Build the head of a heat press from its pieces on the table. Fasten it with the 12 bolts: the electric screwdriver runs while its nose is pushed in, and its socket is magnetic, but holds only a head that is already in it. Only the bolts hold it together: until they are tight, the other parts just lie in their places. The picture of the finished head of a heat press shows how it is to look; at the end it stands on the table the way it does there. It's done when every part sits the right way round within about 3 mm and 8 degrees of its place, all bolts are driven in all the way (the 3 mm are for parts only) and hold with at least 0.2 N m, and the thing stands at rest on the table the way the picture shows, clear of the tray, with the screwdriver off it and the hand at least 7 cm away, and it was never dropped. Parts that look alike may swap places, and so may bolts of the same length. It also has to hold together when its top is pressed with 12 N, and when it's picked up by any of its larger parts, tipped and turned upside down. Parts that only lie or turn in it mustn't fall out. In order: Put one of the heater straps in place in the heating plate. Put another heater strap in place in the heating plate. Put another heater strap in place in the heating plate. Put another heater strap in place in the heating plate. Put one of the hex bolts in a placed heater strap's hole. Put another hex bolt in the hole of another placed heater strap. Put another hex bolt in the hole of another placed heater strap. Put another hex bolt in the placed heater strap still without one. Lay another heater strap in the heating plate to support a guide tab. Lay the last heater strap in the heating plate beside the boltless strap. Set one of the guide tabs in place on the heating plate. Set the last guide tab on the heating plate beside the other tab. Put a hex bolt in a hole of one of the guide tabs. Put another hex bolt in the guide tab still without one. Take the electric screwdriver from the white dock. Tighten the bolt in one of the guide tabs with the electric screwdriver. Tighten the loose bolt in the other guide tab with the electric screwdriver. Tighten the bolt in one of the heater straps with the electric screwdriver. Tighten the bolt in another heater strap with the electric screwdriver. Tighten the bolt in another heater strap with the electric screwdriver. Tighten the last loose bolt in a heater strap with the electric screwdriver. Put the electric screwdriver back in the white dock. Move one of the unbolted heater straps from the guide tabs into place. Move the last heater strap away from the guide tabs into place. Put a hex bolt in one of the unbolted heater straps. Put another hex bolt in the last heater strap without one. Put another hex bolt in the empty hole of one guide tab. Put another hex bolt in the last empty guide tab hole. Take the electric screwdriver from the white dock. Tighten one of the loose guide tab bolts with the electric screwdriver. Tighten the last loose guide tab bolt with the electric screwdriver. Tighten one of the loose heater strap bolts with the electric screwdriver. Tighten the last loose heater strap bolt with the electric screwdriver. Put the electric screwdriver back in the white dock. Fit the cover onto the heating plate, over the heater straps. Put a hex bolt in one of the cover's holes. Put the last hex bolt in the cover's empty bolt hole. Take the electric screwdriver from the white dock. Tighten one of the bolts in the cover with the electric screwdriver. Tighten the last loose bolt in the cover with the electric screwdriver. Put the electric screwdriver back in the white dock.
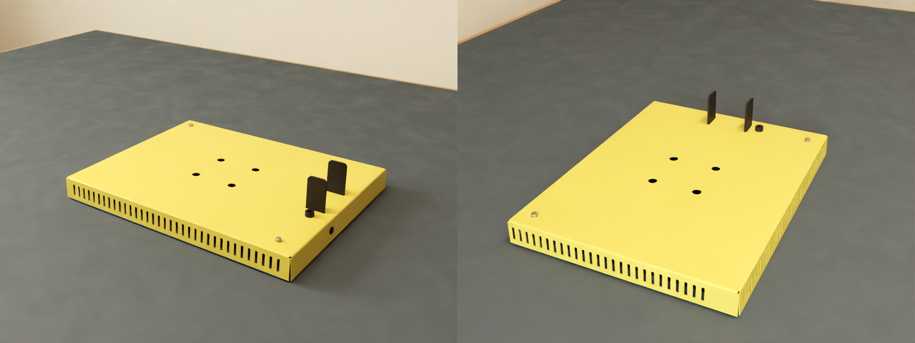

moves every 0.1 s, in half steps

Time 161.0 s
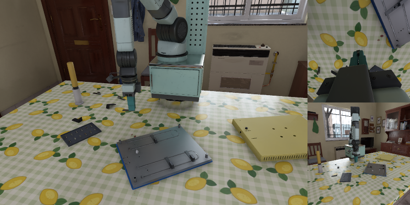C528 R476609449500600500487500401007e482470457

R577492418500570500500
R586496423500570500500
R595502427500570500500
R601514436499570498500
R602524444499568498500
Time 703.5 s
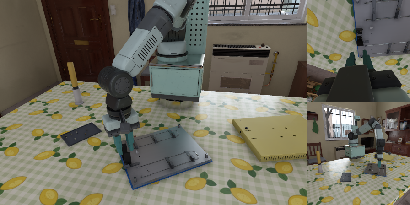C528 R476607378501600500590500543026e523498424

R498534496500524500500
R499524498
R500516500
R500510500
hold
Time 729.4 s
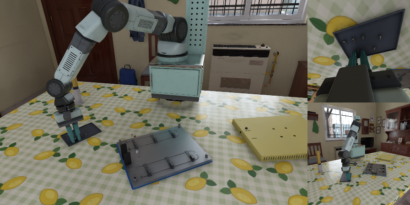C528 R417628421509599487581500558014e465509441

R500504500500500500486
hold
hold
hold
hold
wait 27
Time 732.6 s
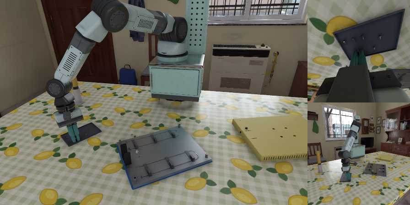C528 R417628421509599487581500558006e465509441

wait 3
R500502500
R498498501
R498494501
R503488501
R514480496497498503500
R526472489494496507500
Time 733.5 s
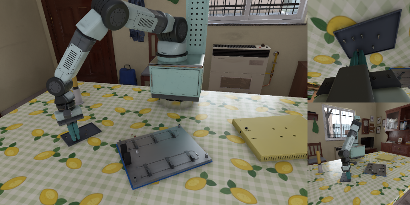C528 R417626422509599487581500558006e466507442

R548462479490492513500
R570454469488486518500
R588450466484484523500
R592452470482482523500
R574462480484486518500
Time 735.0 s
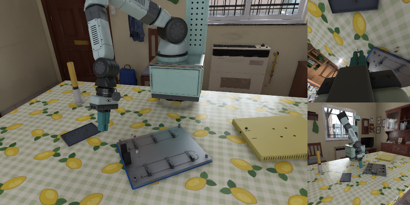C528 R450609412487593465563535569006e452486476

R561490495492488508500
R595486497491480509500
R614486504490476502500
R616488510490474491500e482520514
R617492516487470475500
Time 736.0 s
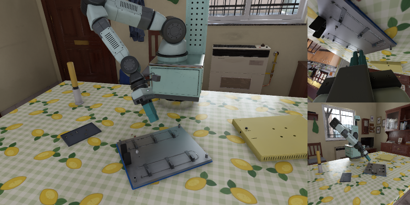C528 R502605419544576452540531586006e439502490

R599510557510454428500
R593516562515454430500
R578522557516458438500
R560528548515466450500
R540530537512476464500
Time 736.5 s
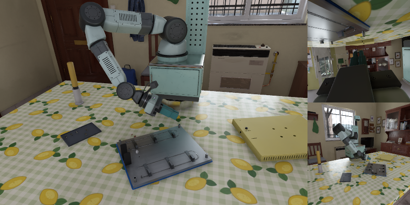C528 R524609433590540483516505599006e439519475

R524526524507484477500
R510522513
R502520505
R500512500
R499508498
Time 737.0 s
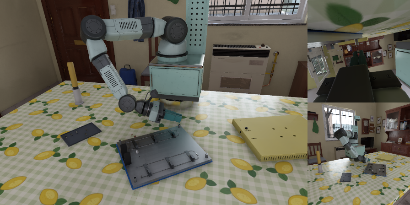C528 R527614436595531491509501600006e439528471

R500504500500500500500
hold
hold
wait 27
R500504500
R500508500
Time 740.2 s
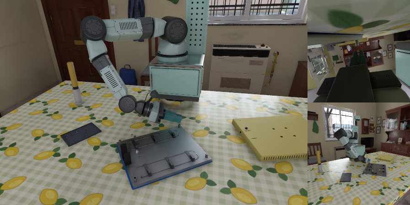C528 R527615436595531491509501600006e439528471

R503512501
R503512501
R503510501
R500508500
R500506500
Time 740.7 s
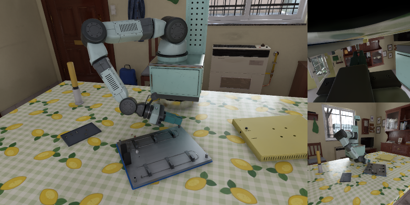C528 R528618436595531491509501600006e439531470

R500504500
hold
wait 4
R500500500500500500514
R500500500500500500507
hold
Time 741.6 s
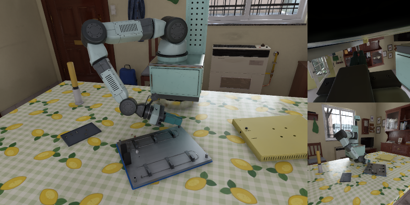C528 R528618436595531491509501600007e439531470

hold
hold
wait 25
R500498500
R500496500
R500490500
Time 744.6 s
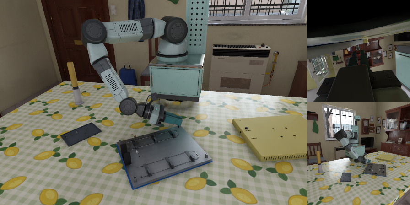C528 R528618436595531491509501600013e439531470

R500486500503500503500
R501486502510502509500
R503490501519508518504
R501496502530514533500
R499502503543522547497
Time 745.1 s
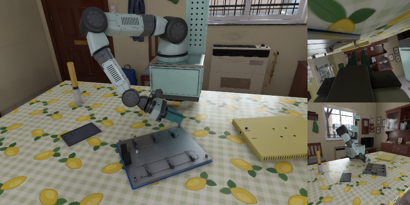C528 R528615437590543491515489598017e442520467

R497506503552530558500
R495506504552538564500
R493506505547544567500
R492504506541550567500
R487504506534554568500e585442449
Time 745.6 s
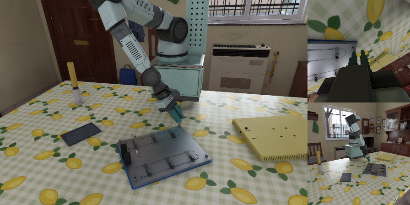C528 R527617438546589495563471572014e461495453

R487500506529554566500
R489500505520552561500
R493500503512544552500
R495502502507530536500
R496504500503518523500
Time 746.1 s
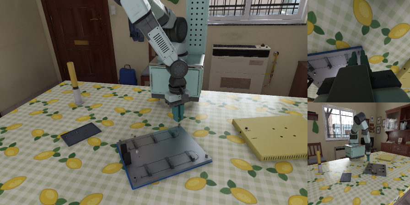C528 R524617439503600500592497539014e480489441

R497508499
hold
R502504499500500500500
R502502499
hold
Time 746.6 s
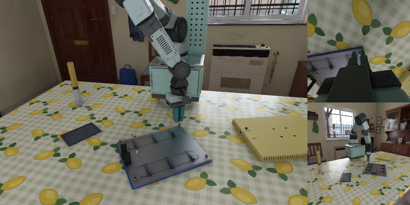C528 R525618439500600500593500537014e482490439

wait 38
R500502500
R502506499
R502510499500500500503
R502510499
R502510499
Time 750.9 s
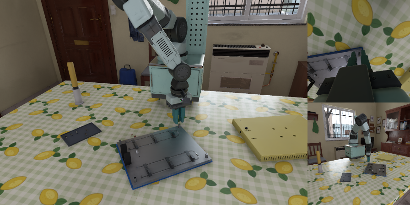C528 R525620439500600500593500537017e481492438

R502508499500500500494
R500506500
R499504498
R499504498
R500502500
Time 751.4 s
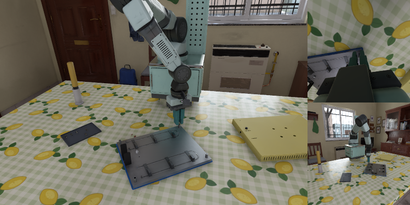C528 R525622439500600500593500537011e481494437

hold
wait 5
R500500500500500500497
hold
hold
R500500500500500500497
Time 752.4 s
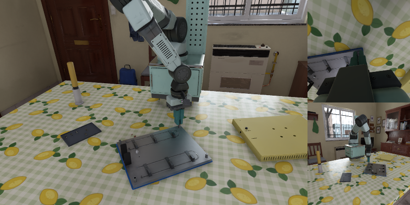C528 R525622439500600500593500537005e481494437

hold
hold
hold
hold
R500502500500500500508
hold
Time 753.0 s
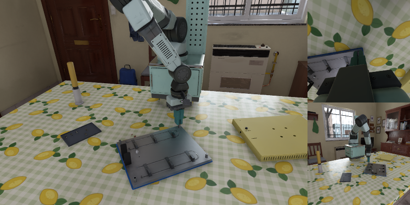C528 R525622439500600500593500537005e481494437

R500504500
hold
R500502500500500500508
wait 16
R500502500500500500490
R500500500
R500496500
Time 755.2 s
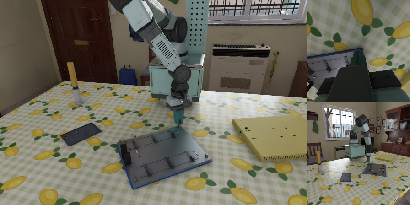C528 R525622439500600500593500537005e481495437

R500490500
R500484500
R493478494500500496500
R486478489501500487500
R471482480499500472500
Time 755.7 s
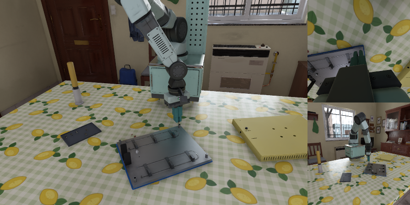C528 R523617437506600500593494537004e480489440

R457488473497500460500
R454492470496500460500e469472544
R460496469492500473500e465494535
R469500474493500484500
R471500480495500485500
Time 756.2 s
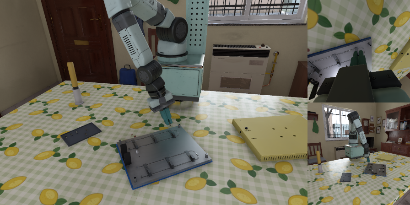C528 R513616430531595495589473538004e468486452

R472498482495500485500e395560575
R469498479496500486500
R451500469494500492500e434548564
R427502458493500499500
R408504451496500515500
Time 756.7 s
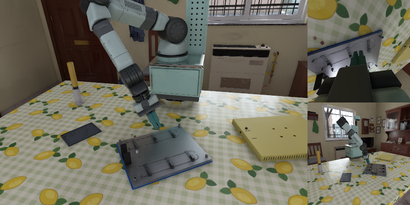C528 R500616423538592491587469539004e447500470

R401506450501502532500
R404508455509500544500
R416508463512500547500
R438508473512500541500
R459508481508500529500
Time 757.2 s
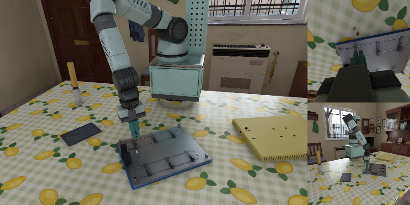C528 R479618413505600499593496537004e457493459

R481512491505500515500
R494514496
R500512500
R500506500
hold
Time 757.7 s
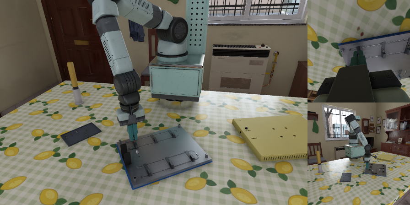C528 R478621413500600500593500537004e460494455

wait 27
R500502500
R500504500
R502506499
R502508499
R502510499
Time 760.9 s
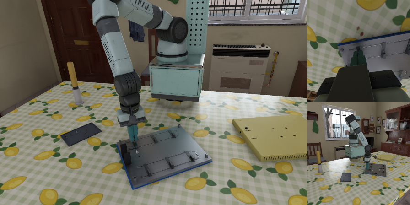C528 R478622412500600500593500537004e460495454

R500510500
R501508502
hold
R500502500
hold
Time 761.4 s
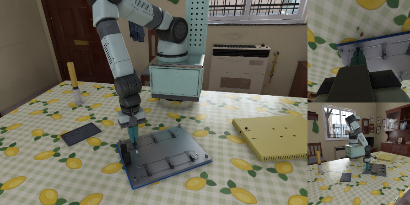C528 R478623412500600500593500537004e460496453

hold
hold
R499502503
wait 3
R500504500
R500506500
R500508500
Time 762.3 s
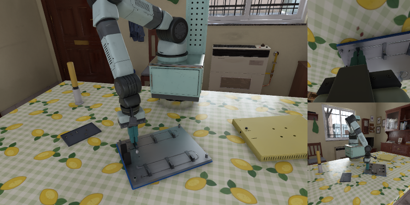C528 R478623412500600500593500537004e460496453

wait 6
R500504500
R500502500
hold
R498502501
hold
R497502499
R501502497
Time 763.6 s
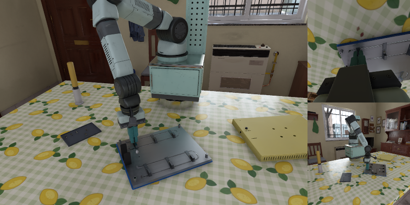C528 R478623412501600500593500537004e460496453

hold
R504500500
hold
R503498501
R501500502
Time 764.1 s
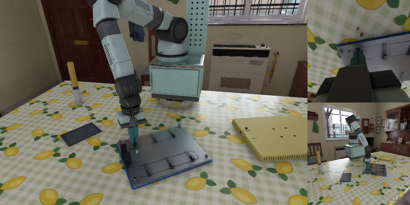C528 R478624413500600500593500537004e460496453

hold
R500502500
R499504498
R497504499
hold
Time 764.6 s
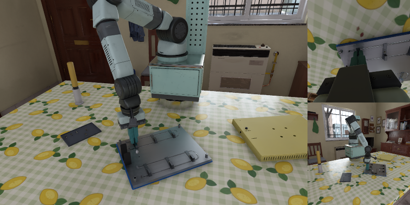C528 R478624412500600500593500537004e460497453

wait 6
R500502500
hold
R500502500
hold
R500502500
hold
hold
hold
hold
R500502500500500500515
R500502500500500500506
hold
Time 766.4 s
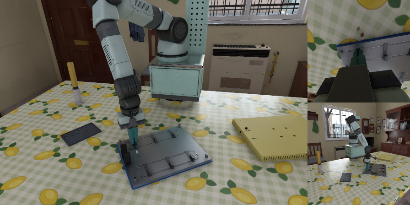C528 R478624412500600500593500537004e460497453

hold
hold
hold
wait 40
R500498500
R500494500
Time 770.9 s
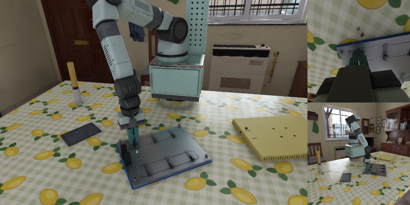C528 R478625412500600500593500537010e460497453

R500488500
R500478500
R497470499499496503500
R490464498495486504500
R480460494491470509515
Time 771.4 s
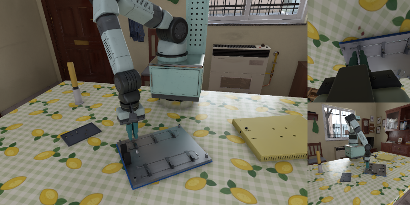C528 R477619412499600498591502541010e461492455

R462458493487450515500
R445462489485432524500
R432466489482418534500e514460522
R426472491486410541500
R424478496492410545500e492484527
